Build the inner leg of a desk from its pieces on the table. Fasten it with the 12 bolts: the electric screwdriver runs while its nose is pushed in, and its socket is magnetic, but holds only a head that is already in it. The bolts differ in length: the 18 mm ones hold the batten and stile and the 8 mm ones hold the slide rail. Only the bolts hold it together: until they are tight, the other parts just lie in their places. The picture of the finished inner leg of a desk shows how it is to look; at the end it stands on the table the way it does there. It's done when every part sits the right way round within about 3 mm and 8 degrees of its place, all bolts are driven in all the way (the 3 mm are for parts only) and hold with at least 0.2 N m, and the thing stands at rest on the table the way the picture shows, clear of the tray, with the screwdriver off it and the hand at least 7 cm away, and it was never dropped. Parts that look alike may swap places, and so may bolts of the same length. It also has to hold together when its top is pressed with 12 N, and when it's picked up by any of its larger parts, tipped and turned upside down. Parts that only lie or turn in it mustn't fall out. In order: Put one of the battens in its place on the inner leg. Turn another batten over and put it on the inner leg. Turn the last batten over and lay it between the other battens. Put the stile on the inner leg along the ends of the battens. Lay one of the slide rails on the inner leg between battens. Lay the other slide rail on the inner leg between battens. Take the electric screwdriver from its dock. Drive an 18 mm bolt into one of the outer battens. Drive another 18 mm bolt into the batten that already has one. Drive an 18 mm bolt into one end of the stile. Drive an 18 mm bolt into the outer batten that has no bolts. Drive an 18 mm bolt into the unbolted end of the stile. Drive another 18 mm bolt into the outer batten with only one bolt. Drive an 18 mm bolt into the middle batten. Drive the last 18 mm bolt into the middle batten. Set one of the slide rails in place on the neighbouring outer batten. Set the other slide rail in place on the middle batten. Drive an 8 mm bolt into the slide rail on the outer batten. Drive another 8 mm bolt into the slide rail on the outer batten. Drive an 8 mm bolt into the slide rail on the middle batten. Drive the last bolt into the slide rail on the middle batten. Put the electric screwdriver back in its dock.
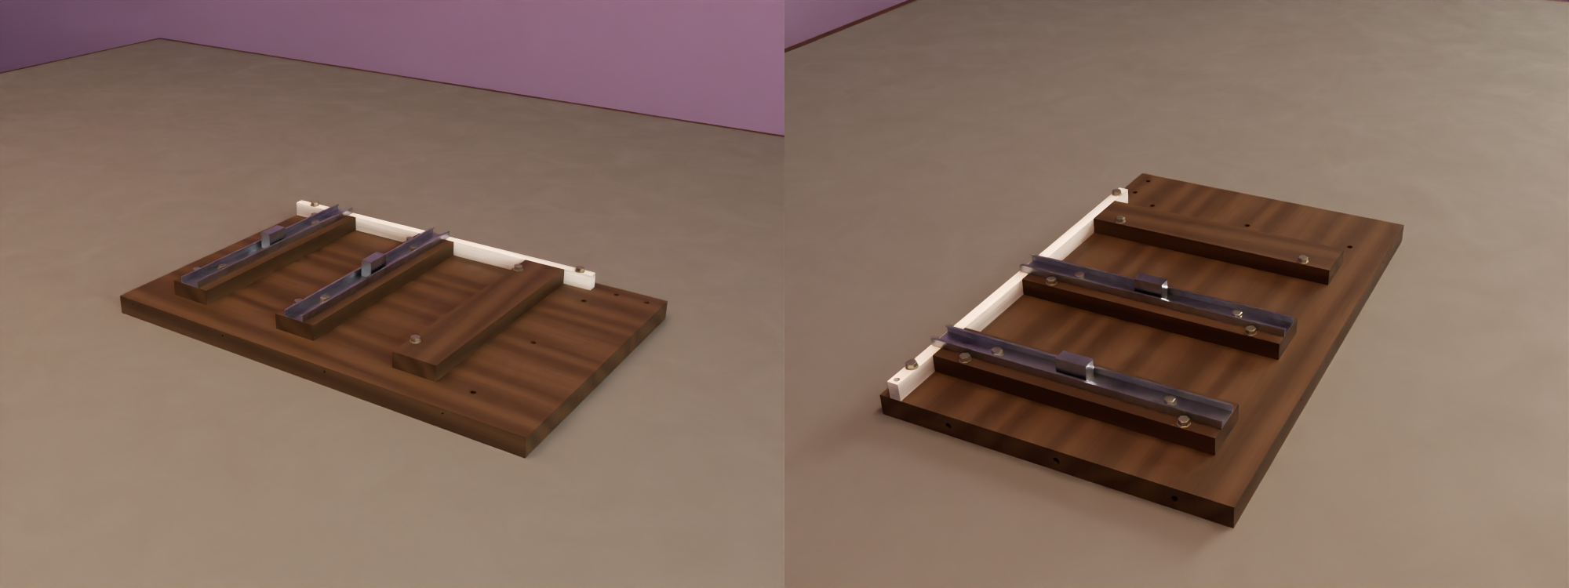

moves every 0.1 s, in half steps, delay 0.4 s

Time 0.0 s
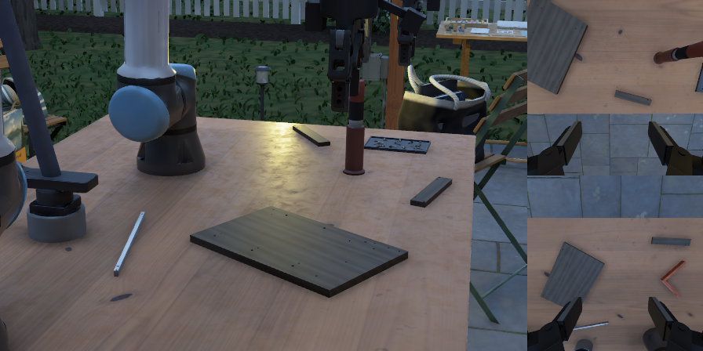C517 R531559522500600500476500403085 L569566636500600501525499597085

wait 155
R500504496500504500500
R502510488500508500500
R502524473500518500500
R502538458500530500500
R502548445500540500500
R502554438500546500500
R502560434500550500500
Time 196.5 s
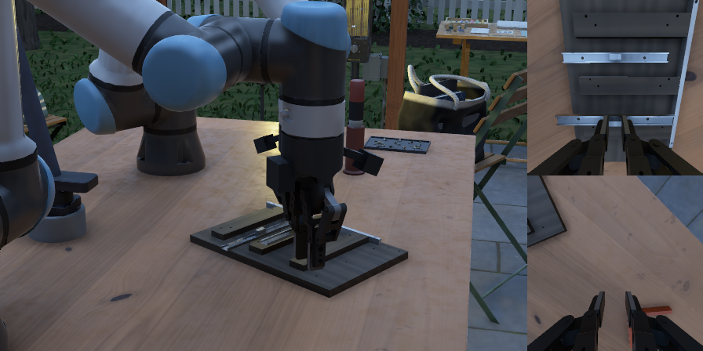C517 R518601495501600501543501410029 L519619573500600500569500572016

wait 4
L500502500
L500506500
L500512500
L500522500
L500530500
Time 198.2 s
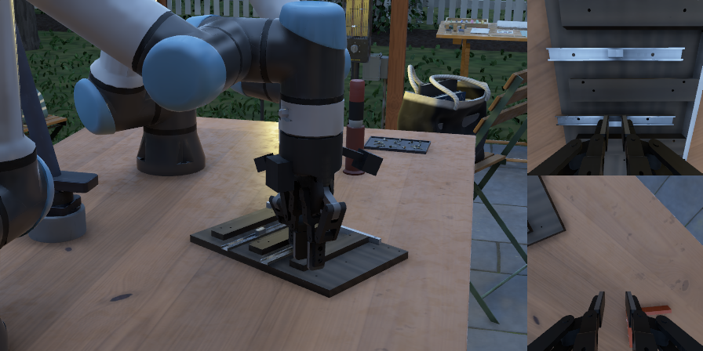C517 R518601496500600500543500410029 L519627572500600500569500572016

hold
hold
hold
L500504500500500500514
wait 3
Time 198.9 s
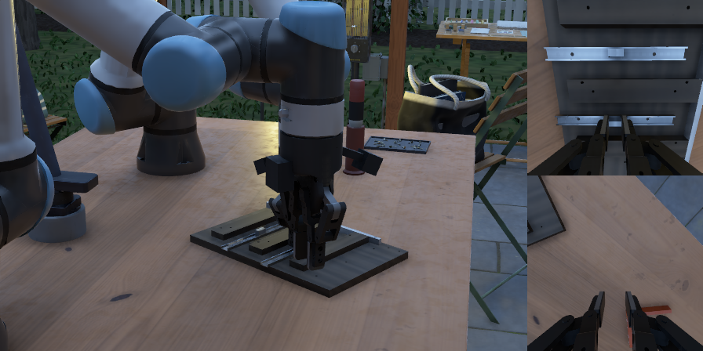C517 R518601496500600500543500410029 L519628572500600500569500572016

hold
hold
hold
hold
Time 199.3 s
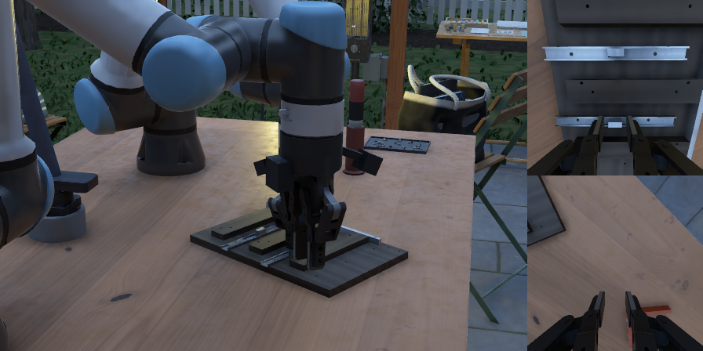C517 R518601496500600500543500410029 L519628572500600500569500572031

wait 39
L500494500
L500486500
L501472502
L504460509502496499540
L507452525505488496540
L508452544509482490540
L513458566511472485514
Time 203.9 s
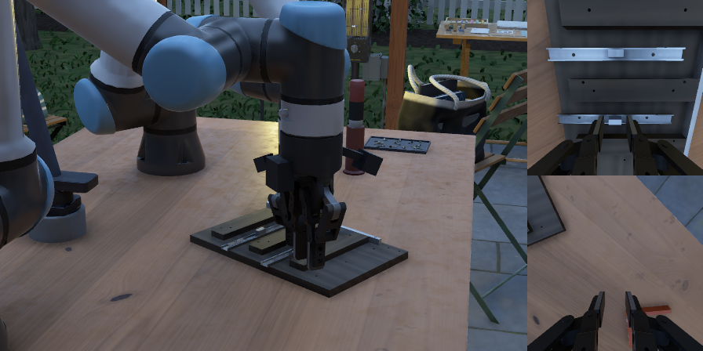C517 R518601496500600500543500410029 L519626573500600500569500572031

L519466585514464481500
L523472595514460477500
L525474598515458474500
L524474601514456472500
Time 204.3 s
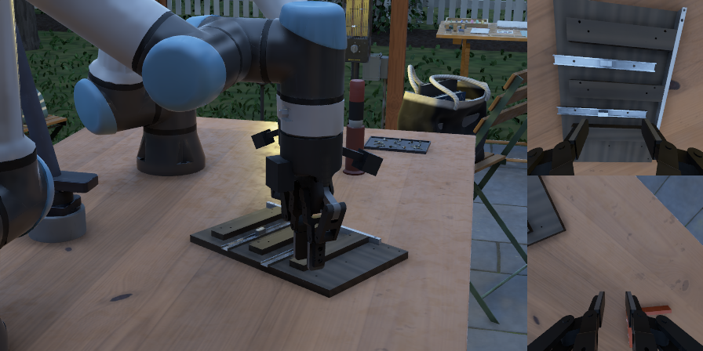C517 R518601496500600501543500410029 L521616580505600504561493579081

L523472603511456469500
L521474600508460468500
L521474600508460468500
L522474602507460466500
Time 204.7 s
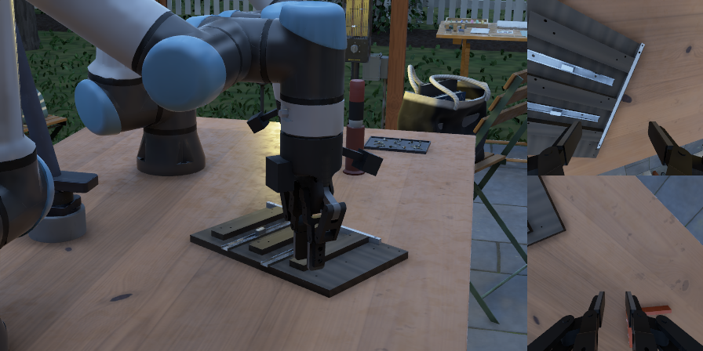C517 R518601496500600501543500410029 L525610600519597517532477592085

L521474604507460465500
L521474606506462463500
L522472608502464460500
L521472606501466461500
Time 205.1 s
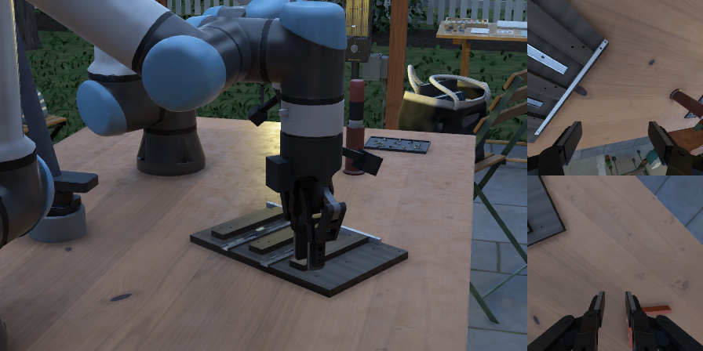C517 R518601496500600501543500410029 L530604622533590529497470595085

L520470602500466459500
L519468601499466457500
L517470595498470460500
L515476585498476464500
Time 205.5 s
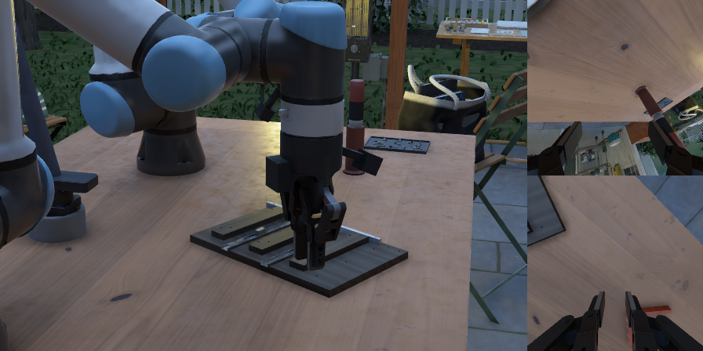C517 R518601496500600501543500410029 L534598645547578541464474590085

L511482567498482470500
L507490543500488480500
L503494523502492488500
L502498510
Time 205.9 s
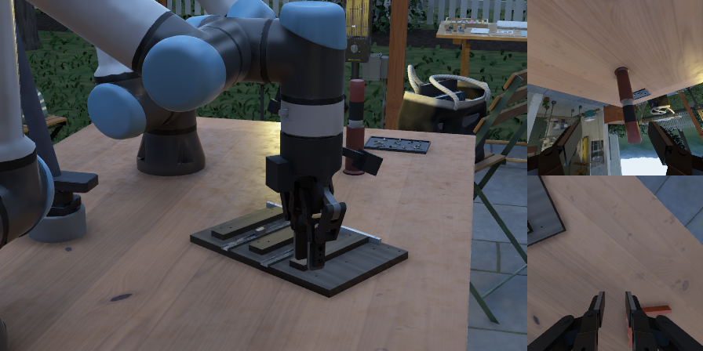C517 R518601496500600501543500410029 L538592666557565551439491579085

hold
hold
hold
hold
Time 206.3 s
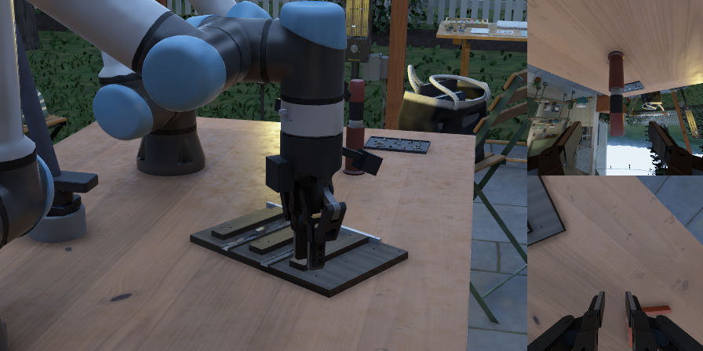C517 R518601496500600500543500410029 L539590674561558555433500574085

hold
hold
hold
hold
L503502503500500500470
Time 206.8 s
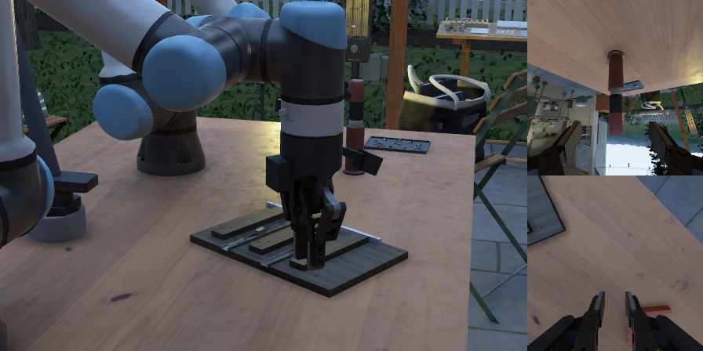C517 R518601496500600500543500410029 L539590674560557555433500574085

L508506508
L513516516
L522528525
L528532529
L530530530
L532530528
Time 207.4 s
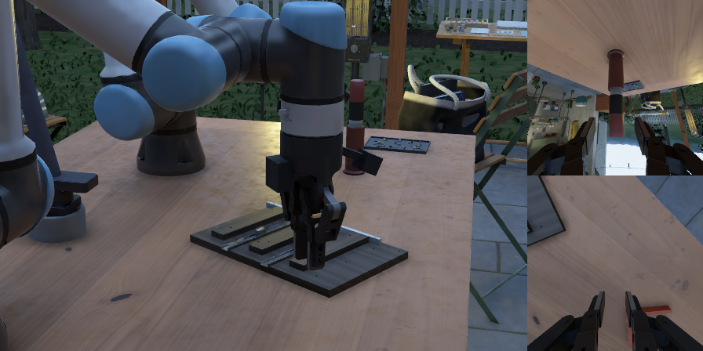C517 R518601496500600500543500410029 L541591675560557555433500574055

L530528524
L527524521
L524524520
L520520517
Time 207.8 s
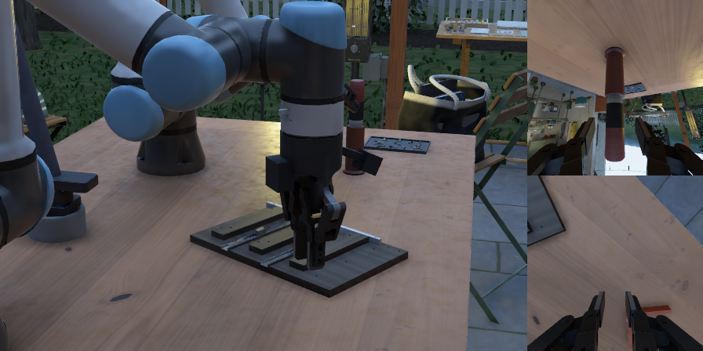C517 R518601496501600500543500410029 L547597682560558555433499574055

L514514513
L507506506
hold
hold
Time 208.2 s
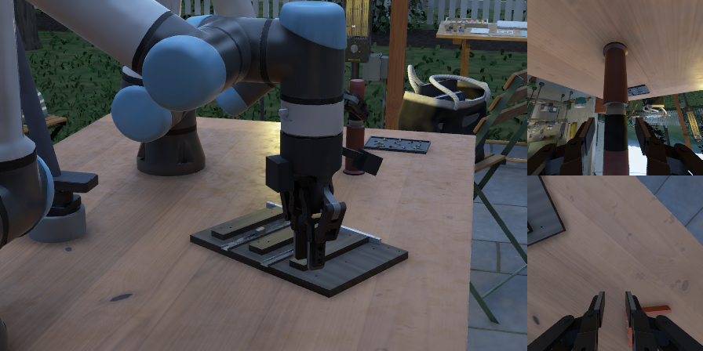C517 R518601496500600500543500410029 L552603686560558555433499574055

hold
L500500500500500500460
L500500500500500500460
L500500500500500500462
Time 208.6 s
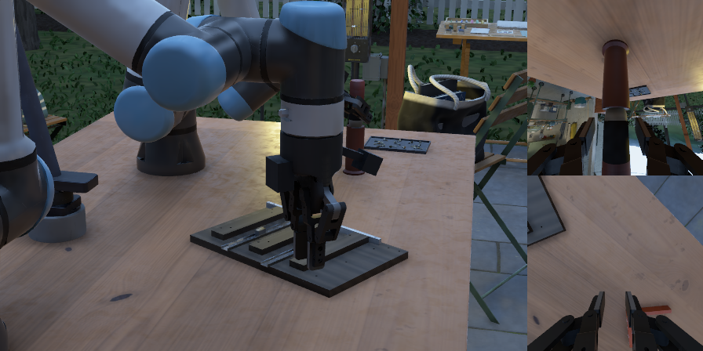C517 R518601496500600500543500410029 L554604687560557555433500574055

hold
hold
hold
hold
hold
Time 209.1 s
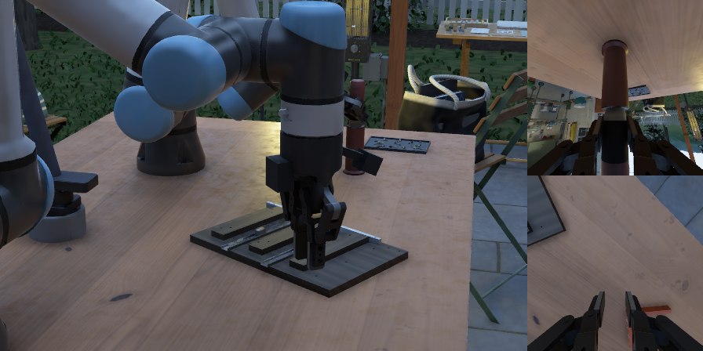C517 R518601496500600500543500410029 L553604688560557556433499574031

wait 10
L502498499
L503492501
L500478500
L500464500
L499448498
L498436501
L498430501
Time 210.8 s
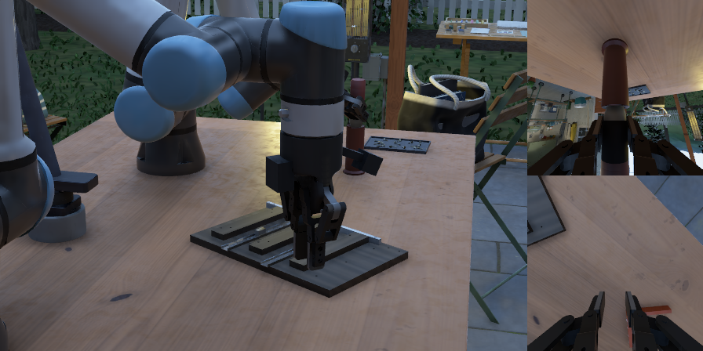C517 R518601496500600500543500410029 L554603688560558555433499574031

L499428498
L498430494500502500500
R500500500500500500526 L494434492499504503500
R500498504500498500500 L492446475498510512500
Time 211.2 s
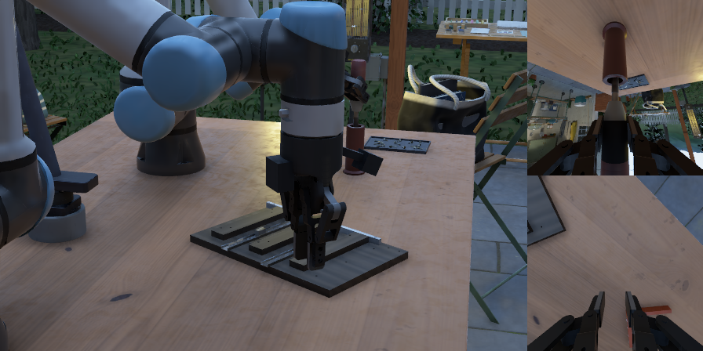C517 R518601496500600501543500410029 L553592688560557556433499574031

R499494509500494500500 L487466455498520520500
R499482524500484500500 L480484433494532527500
R498470542500474500500 L473500416492544532500
R498458562500464500500 L469508407491550534500
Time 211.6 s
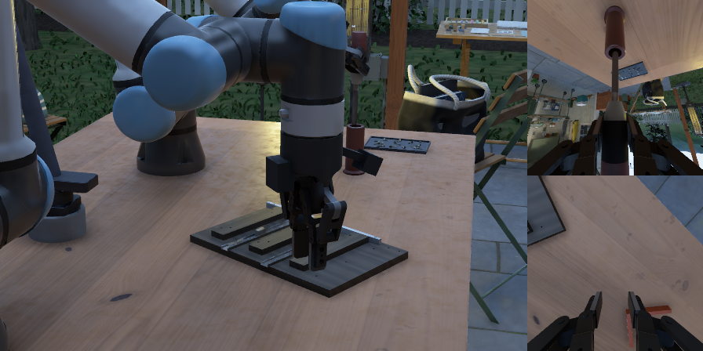C517 R518601496500600501543500410052 L553577686560559554434498575031

R497450575500454500500 L467510403490554533500
R495444580500450500500 L467510403488558527500
R497440584500448500500 L468512400488560523500
R497442584500448500500 L471512402486562517500
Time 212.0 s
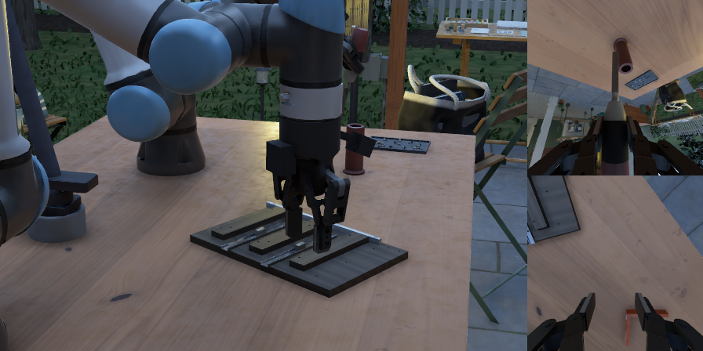C517 R518596503500600500556500417055 L548575671558573536458489590031

R496444582503450501500 L471510406484562513500
R497440584503448501500 L468510405482562508500
R496440587501448502500 L467510403482562503500
R497440588501448502500 L466510399480564498500
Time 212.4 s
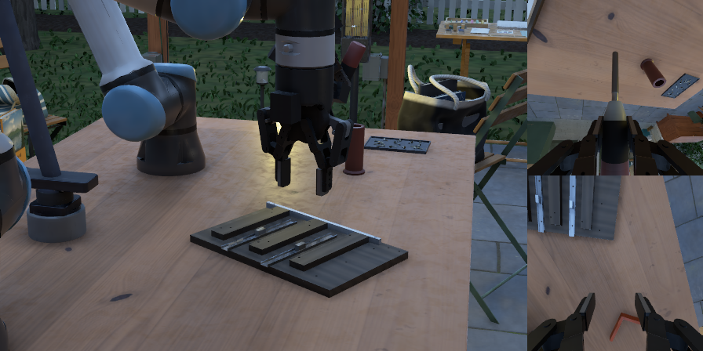C517 R517584520501600499583499444055 L541578649552585507500491600031

R498442586503448501500 L467508399478562494500
R499444585503450501500 L467508399477560488500
R502446586503454501500 L467508399476560484500
R507456588501462502500 L469508402474558481500
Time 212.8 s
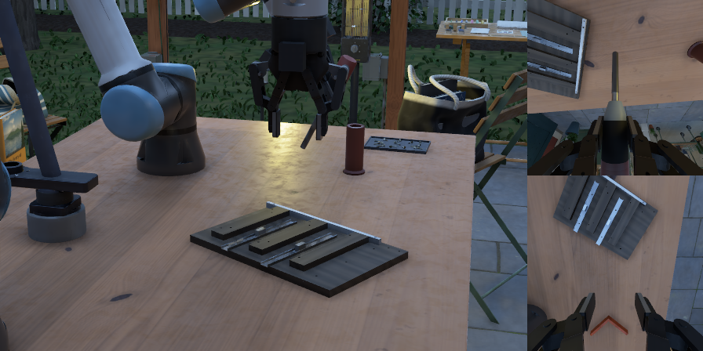C517 R515571539500600499598499481055 L534580629543587475545503589031

R513470590501472502500 L470508404471554478500
R517486595503484501500 L471508412472546475500
R520500592502494499500 L476506430475536478500
R520506583 L484504452482526484500
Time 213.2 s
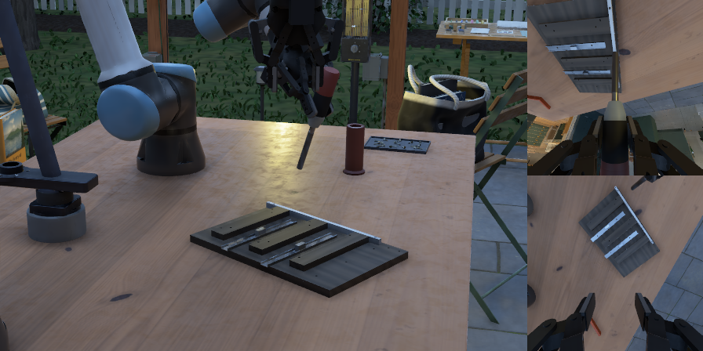C517 R515558558500600500599500517055 L527582607533577446579509560031

R520504572 L493504473489516489500
R514502548 L497502488
R507502527 L500500496497502499500
R503500512
